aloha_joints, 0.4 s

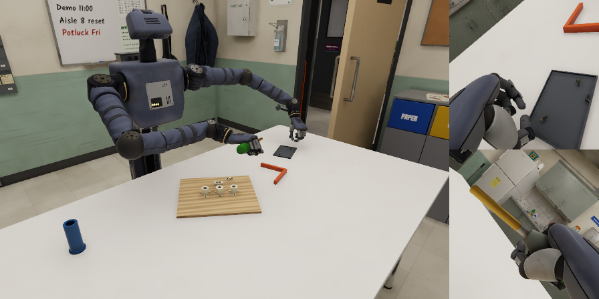R joints 66 11 -88 97 -5 -62 69, 589 129 164, 58 15 -80, 66 48 57, 0, tips 37 65 102, 19 34 73, 5 33 73, -9 29 70, -21 27 68. L joints 55 84 -87 57 154 -52 -77, 437 621 48, 0 -18 -98, -93 36 -7, 2, tips 18 -34 106, 19 -60 108, 7 -44 74, -10 -40 66, -21 -40 59. Torso joints 663. Camera 1186 -616 624, -66 63 -41, 69 73 0
[0.961, 1.463, -1.511, 1.000, 2.693, -0.904, -1.346, 0.02, 0.018, -0.034, 0.106, 0.019, -0.060, 0.108, 0.007, -0.044, 0.074, -0.010, -0.040, 0.066, -0.021, -0.040, 0.059, 1.152, 0.199, -1.537, 1.700, -0.079, -1.079, 1.213, 0.00, 0.037, 0.065, 0.102, 0.019, 0.034, 0.073, 0.005, 0.033, 0.073, -0.009, 0.029, 0.070, -0.021, 0.027, 0.068, 0.663]

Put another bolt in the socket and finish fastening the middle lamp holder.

[0.960, 1.464, -1.511, 1.000, 2.695, -0.905, -1.347, 0.03, 0.018, -0.034, 0.106, 0.018, -0.060, 0.108, 0.007, -0.044, 0.074, -0.010, -0.040, 0.065, -0.021, -0.040, 0.059, 1.144, 0.190, -1.531, 1.693, -0.082, -1.063, 1.219, 0.00, 0.034, 0.071, 0.098, 0.020, 0.044, 0.056, 0.005, 0.042, 0.055, -0.011, 0.039, 0.047, -0.022, 0.039, 0.048, 0.663]
